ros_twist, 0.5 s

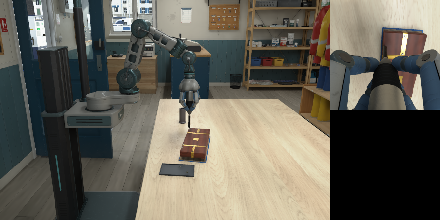R 547 -44 936, 1 -6 -100, 60 -80 5, 23, tips 0 -26 155, 28 0 156, 0 16 156, -14 0 156. Base. Camera 430 -1495 1374, -1 95 -30, 100 1 -1

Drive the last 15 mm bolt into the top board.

twist: {linear: {x: -0.001, y: 0.004, z: -0.003}, angular: {x: 0.00, y: 0.00, z: 0.00}}
gripper: {position: 0.008}
thumb: {thumb_x: 0.000, thumb_y: 0.000, thumb_z: 0.000}
index: {index_x: 0.000, index_y: 0.000, index_z: 0.000}
middle: {middle_x: 0.000, middle_y: 0.000, middle_z: 0.000}
ring: {ring_x: -0.002, ring_y: 0.000, ring_z: 0.002}
cmd_vel: {linear: {x: 0.000, y: 0.000}, angular: {z: 0.000}}
